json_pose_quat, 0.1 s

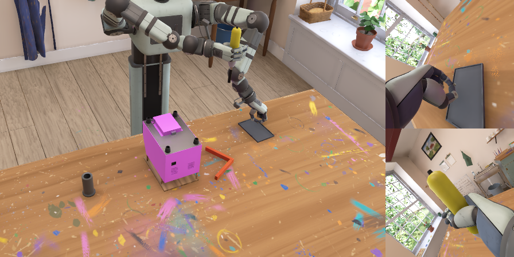R 555 152 481, 2 100 3, 100 -2 0, 0, tips 11 48 97, 17 37 103, 4 32 100, -10 37 100. L 483 322 46, 3 4 -100, -58 -81 -5, 0, tips 15 -34 90, 16 -44 91, 5 -38 53, -8 -36 47. Base. Camera 1753 -579 1218, -71 32 -63, 37 93 7
{"right": {"position": [0.555, 0.152, 0.481], "rotation": [0.503, -0.496, -0.489, -0.512], "gripper": 0.000, "thumb": [0.011, 0.048, 0.097], "index": [0.017, 0.037, 0.103], "middle": [0.004, 0.032, 0.100], "ring": [-0.010, 0.037, 0.100]}, "left": {"position": [0.483, 0.322, 0.046], "rotation": [0.024, -0.952, 0.304, -0.011], "gripper": 0.000, "thumb": [0.015, -0.034, 0.090], "index": [0.016, -0.044, 0.091], "middle": [0.005, -0.038, 0.053], "ring": [-0.008, -0.036, 0.047]}, "base": [0.000, 0.000, 0.000]}

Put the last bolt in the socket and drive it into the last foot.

{"right": {"position": [0.554, 0.152, 0.482], "rotation": [0.502, -0.497, -0.490, -0.511], "thumb": [0.017, 0.062, 0.089], "index": [0.016, 0.022, 0.095], "middle": [0.005, 0.032, 0.100], "ring": [-0.010, 0.036, 0.100]}, "left": {"position": [0.484, 0.319, 0.069], "rotation": [0.023, -0.944, 0.329, -0.011], "thumb": [0.016, -0.038, 0.088], "index": [0.017, -0.040, 0.088], "ring": [-0.008, -0.036, 0.048]}}
